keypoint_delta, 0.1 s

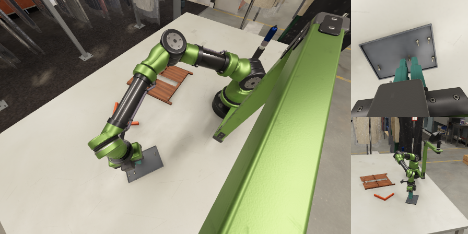R -156 492 68, 3 100 -4, -94 1 -34, 10. Camera 528, 0 88 48, 100 0 0

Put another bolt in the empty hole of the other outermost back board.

R496514510500499500500499499
